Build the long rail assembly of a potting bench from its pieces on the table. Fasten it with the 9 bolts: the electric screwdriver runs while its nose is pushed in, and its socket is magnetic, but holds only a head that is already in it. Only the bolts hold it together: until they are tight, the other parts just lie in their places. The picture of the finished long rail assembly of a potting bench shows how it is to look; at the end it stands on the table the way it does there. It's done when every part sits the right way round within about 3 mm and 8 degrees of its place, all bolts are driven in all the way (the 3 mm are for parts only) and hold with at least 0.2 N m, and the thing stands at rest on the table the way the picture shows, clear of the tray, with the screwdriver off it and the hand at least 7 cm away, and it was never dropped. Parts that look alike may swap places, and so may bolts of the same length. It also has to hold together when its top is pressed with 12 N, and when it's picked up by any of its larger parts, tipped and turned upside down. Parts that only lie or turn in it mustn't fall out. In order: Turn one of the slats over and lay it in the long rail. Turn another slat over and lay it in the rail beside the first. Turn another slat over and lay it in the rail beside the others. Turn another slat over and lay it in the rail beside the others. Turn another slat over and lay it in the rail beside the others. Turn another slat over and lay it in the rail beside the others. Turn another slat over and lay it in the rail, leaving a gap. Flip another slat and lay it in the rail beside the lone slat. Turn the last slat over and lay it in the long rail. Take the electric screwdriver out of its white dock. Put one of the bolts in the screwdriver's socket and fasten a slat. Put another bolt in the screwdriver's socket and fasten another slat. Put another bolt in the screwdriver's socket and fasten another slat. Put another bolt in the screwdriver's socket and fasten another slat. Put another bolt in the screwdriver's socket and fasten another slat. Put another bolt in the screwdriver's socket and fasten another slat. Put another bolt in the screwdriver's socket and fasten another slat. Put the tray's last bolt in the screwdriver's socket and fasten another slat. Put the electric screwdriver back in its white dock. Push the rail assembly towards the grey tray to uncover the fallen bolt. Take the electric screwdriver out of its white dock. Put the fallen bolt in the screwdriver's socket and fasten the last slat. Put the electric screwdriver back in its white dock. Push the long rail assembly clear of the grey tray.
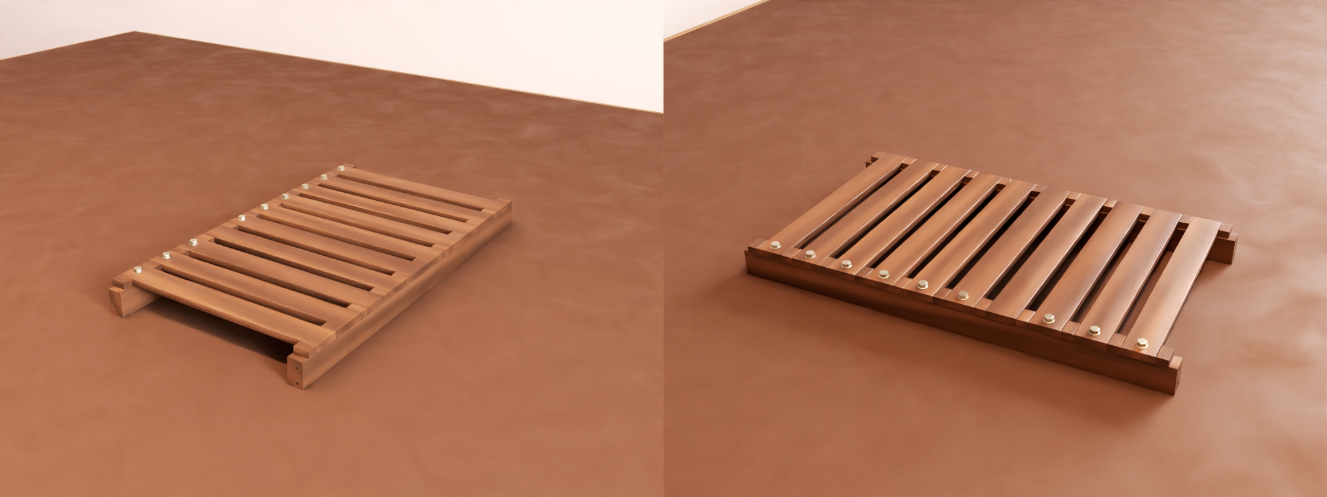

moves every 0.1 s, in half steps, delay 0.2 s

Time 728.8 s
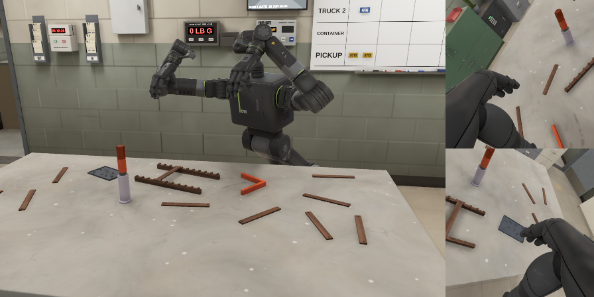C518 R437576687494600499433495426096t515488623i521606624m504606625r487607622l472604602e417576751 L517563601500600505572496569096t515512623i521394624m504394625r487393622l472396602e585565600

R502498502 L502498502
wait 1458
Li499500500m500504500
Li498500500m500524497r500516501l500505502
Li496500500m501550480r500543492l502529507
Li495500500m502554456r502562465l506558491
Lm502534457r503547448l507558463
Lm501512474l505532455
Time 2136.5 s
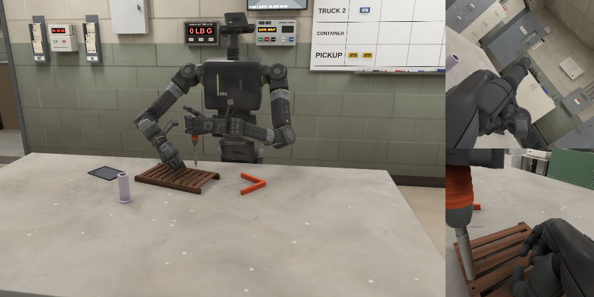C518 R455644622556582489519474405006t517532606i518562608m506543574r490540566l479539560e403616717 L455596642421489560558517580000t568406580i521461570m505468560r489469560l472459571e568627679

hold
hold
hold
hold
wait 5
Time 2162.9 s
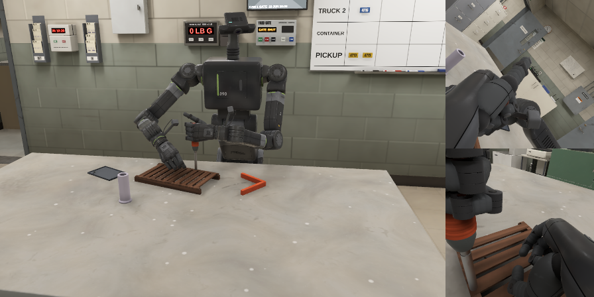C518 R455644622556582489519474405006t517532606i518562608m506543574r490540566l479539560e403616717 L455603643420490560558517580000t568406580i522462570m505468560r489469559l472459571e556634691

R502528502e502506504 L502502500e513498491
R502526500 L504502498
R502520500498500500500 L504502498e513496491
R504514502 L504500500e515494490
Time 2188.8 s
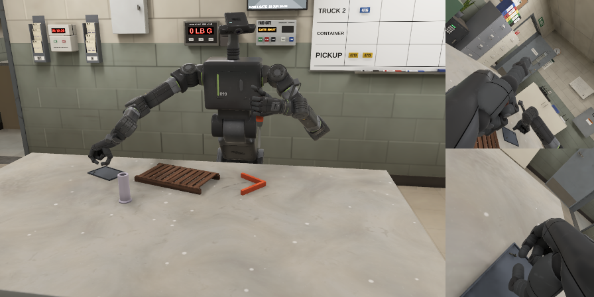C518 R372645636481598509406479526002t518534606i518560608m506543574r490540566l479539559e395596706 L519575630412489546544518588000t568406580i522462570m505468559r489469559l472459571e609619688

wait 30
R500498502
R493506507500498500500
R480516514500494500500
R467528520500488500500
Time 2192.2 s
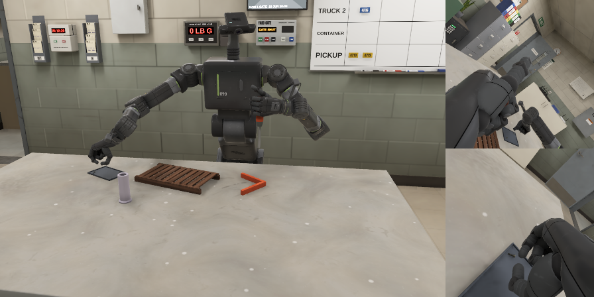C518 R372645636481598509406479526002t518534606i518560608m506543574r490540566l479539559e395596706 L519575629412489546544518588000t568406580i522462570m505468559r489469559l472459571e609619688

R457536523500486500500
R465538520500488500500
R483532510
R498518504
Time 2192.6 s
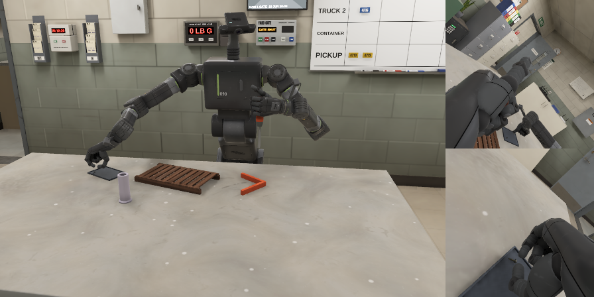C518 R365650640480598508404479519002t518534606i518560608m506543574r490540566l479539559e393597711 L519575630412489546544518588000t568406580i522462570m505468559r489469559l472459571e609619688

hold
R502498502
hold
hold
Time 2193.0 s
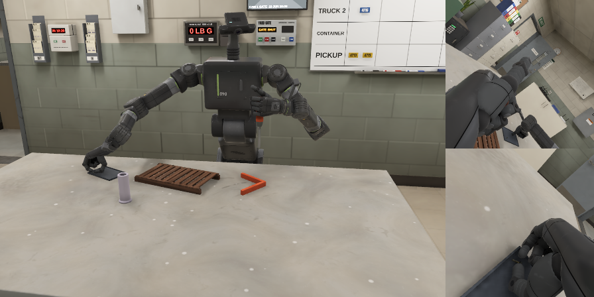C518 R363655641480598507404479517002t518534606i518560608m506543574r490540566l479539559e392599713 L519575629412489546544518588000t568406580i522462570m505468559r489469559l472459571e609619688

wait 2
R502500502
hold
R502502500
hold
Rt500501500i500499500
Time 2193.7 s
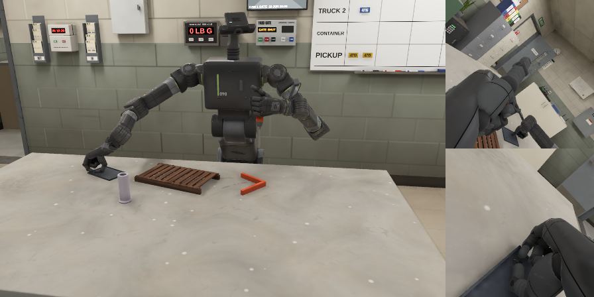C518 R363656642480598507404479517002t518534606i518560608m506543574r490540566l479539559e392599713 L519575629412489546544518588000t568406580i522462570m505468559r489469559l472459571e609619688

R500502502t500505500i500495500
R500500502
Rt500503501i500495500
Ri501495500
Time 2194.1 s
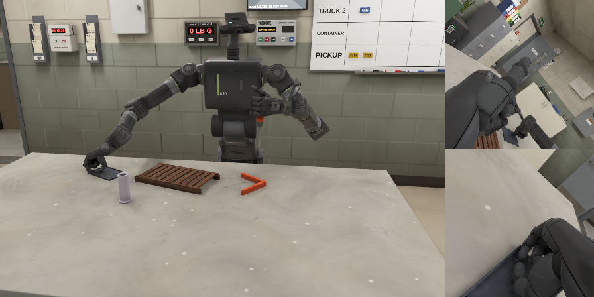C518 R363656641480598507404479517000t517538605i518557608m506543574r490540566l479539559e393599713 L519575629412489546544518588000t568406580i522462570m505468559r489469559l472459571e609619688

hold
Rt500502501
Rt500500499i500499499
R502502502t500502498i500497498m500500498r500501498l500500498
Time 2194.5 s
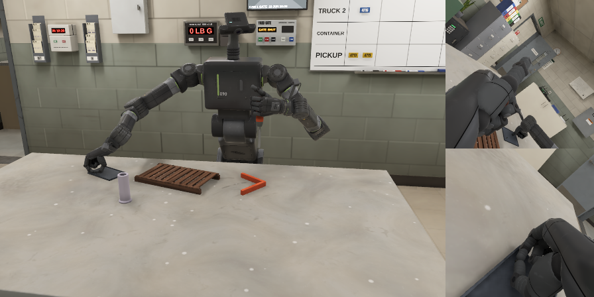C518 R363656641480598507404479517000t517539606i519553608m507543574r490540566l479539559e393599713 L519575629412489546544518588000t568406580i522462570m505468559r489469559l472459571e609619688

Rt501502498m500500497r500500497
R502500502t501503499i501496498m500500497r500500497l501500497
Rt501504499m500500497r500500497
Rm500500497r500500497l501501498
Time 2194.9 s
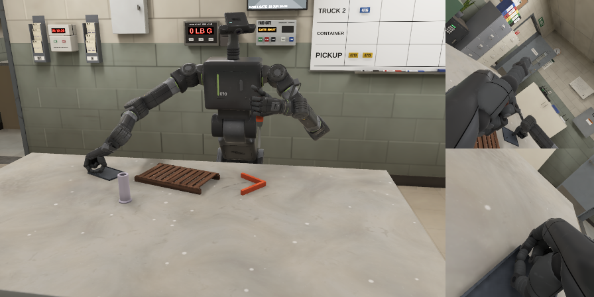C518 R363656641480598507404479517000t517539605i519552608m507543572r490540564l479539558e393599713 L519575629412489546544518588000t568406580i522462570m505468559r489469559l472459571e609619688

Rm500500497r500500497l500500498
Ri500495498m500500497r500500497l500500498
Rm500500497l500500498
Rm500500497r500501497l500501498
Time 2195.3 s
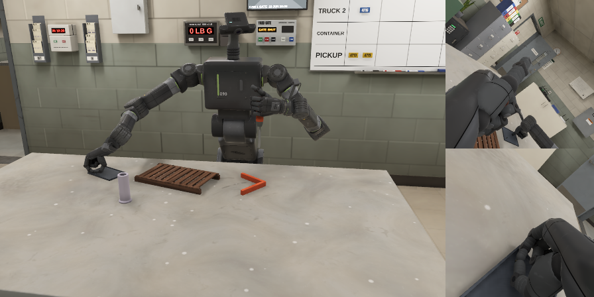C518 R363656642480598507404479517000t518540606i520552608m507544568r490540561l479539555e393599713 L519575630412489546544518588000t568406580i522462570m505468559r489469559l472459571e609619688

Rm500500497l500501498
Rt501504498m500501498r500501498e538564504
Rm500501498r500501498l500501499
Ri501496497m500501499l500501499
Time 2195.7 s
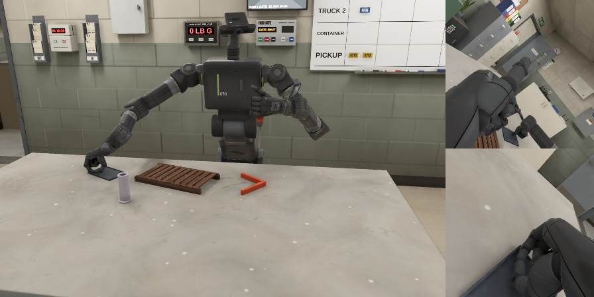C518 R363656641480598507404479517000t518539606i519552608m507544564r490541558l479540552e393599713 L519575629412489546544518588000t568406580i522462570m505468559r489469559l472459571e609619688

R497500506500500502500r499501499
Rt500504498r499502499
hold
R500500502
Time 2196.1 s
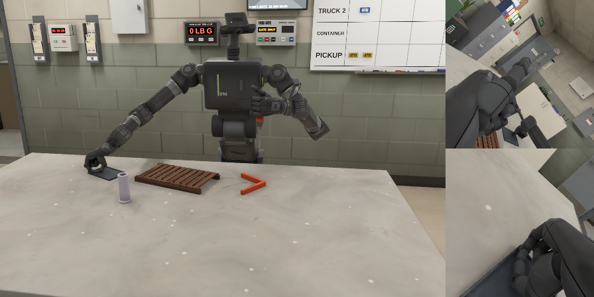C518 R363656641480598507404479516000t518539606i519552608m507545563r490542556l478541551e397607713 L519575629412489546544518588000t568406580i522462570m505468559r489469559l472459571e609619688

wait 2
R500498502
R500496502
R500494502
R500492502
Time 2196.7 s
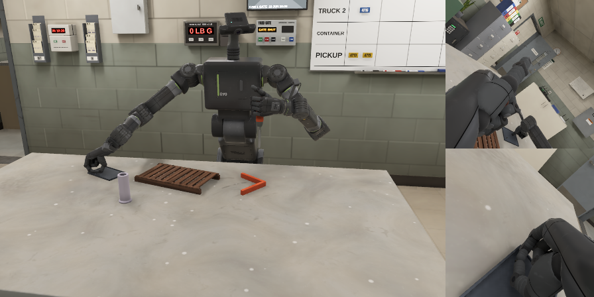C518 R363656641480598507404479516000t518539606i519552608m507545563r490543556l478541551e397607713 L519575629412489546544518588000t568406580i522462570m505468559r489469559l472459571e609619688

R500484502
R504478502
R512472503500496500500
R526472505500490498500
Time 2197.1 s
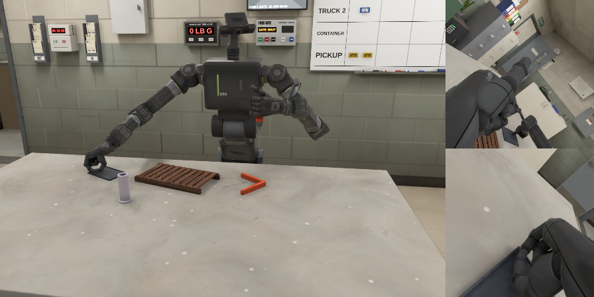C518 R363654641480598507404479517000t518539606i519552608m507545563r490543556l478541551e397607714 L519575629412489546544518588000t568406580i522462570m505468559r489469559l472459571e609619688

R547480510500478496500
R569492514501470494500
R581498516501464494500i501496498
R585500514501462494500
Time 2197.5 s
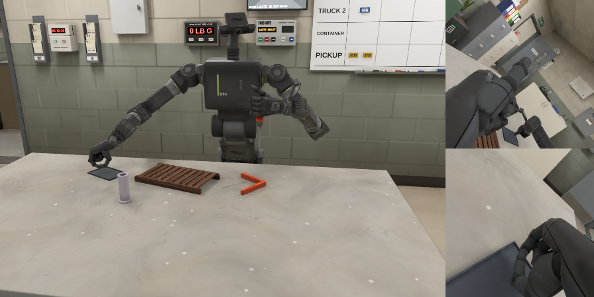C518 R370650643481598505402480506000t518539606i519552608m507545563r490543556l478541551e395607717 L519575629412489546544518588000t568406580i522462570m505468559r489469559l472459571e609619688

R587500514501462494500t500505497e488500535
R585500514501464494500
R587500516501464494500
R586500518501464492500
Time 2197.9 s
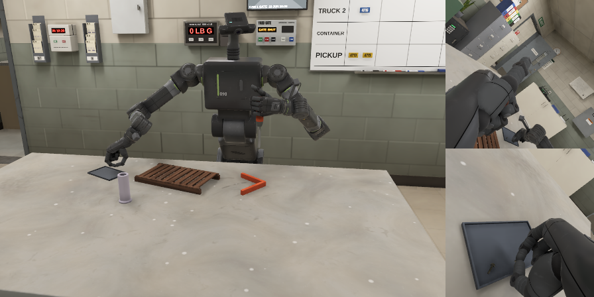C518 R387650648484599500403484479000t518539606i520552608m507545563r490543556l478541551e392608726 L519575629412489546544518588000t568406580i522462570m505468559r489469559l472459571e609619688

R581504518501466494500
R571510516501470494500
R545518509500480496500
R520524504500490498500
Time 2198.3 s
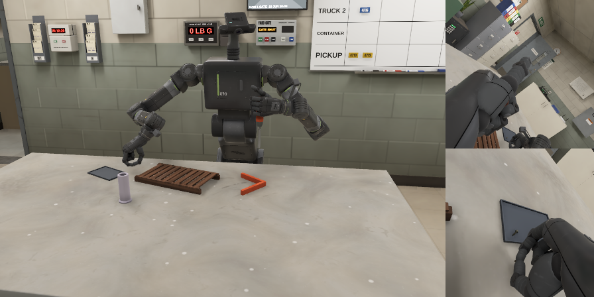C518 R404651652488599497411488456000t518539606i520552608m507545563r490543556l478541551e391609731 L519575629412489546544518588000t568406580i522462570m505468559r489469559l472459571e609619688

R504524500
R500518500
hold
hold
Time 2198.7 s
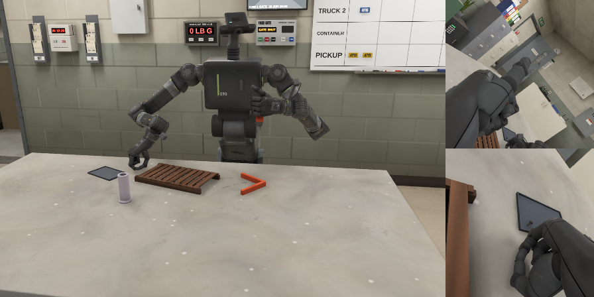C518 R407656653489599497414489450000t518539606i520552608m507545563r490543556l478541551e392611733 L519575629412489546544518588000t568406580i522462570m505468559r489469559l472459571e609619688

R500500502
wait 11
Rt501504497
hold
hold
Rt501505498
Ri500497499
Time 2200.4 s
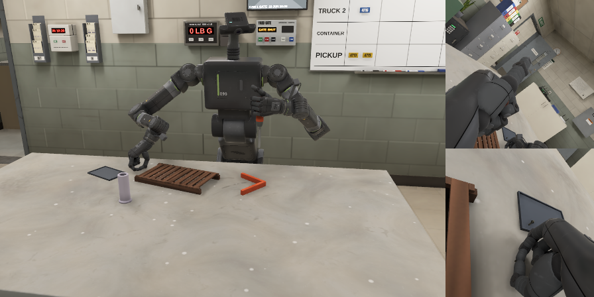C518 R407656653489599497414489450000t518539606i520552608m507545563r490543556l478541551e392611733 L519575630412489546544518588000t568406580i522462570m505468559r489469559l472459571e609619688

hold
hold
hold
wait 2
Rt501505497
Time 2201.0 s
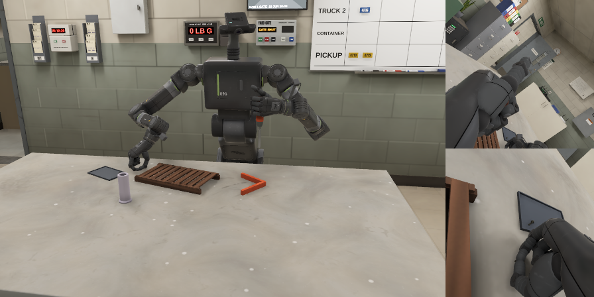C518 R407656653489599497414489450000t518539606i519552608m507545563r490543556l478541551e392611733 L519575630412489546544518588000t568406580i522462570m505468559r489469559l472459571e609619688

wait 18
Rt501503498i500498499
Rt500501500i500499500 L498498498500498498500
Rt500499500i500501500 L495496493502498498500
Rt500498500i500502500 L493496491502498500500
R500498502t500497500i500503500 L491496489504498500500
R500488502t500497500i500503500e495490495 L492496485506498499500
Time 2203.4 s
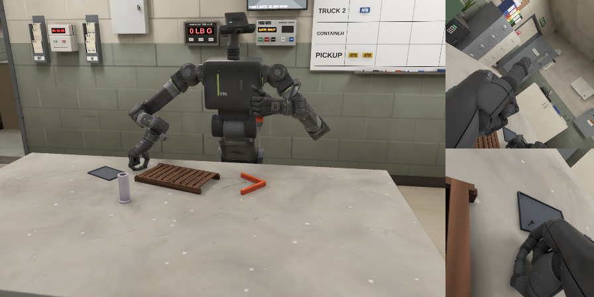C518 R407656653489599497414489450000t518539606i519552608m507545563r490543556l478541551e392611733 L518575629412489545543517589000t568406580i522462570m505468559r489469559l472459571e609619687

R502478502502498500500t500494501i499508500m500499502r500499502l500499502 L490494483506496499500
R502480504500492500500t500496500i499506500m500499506r500498504l500499503 L486496478506496499500
R503490510500484500500t500498500m500498507r501497505 L483496476508496501500
R502496516500474500500m500499507r500499506l501499505 L483494474510494501500
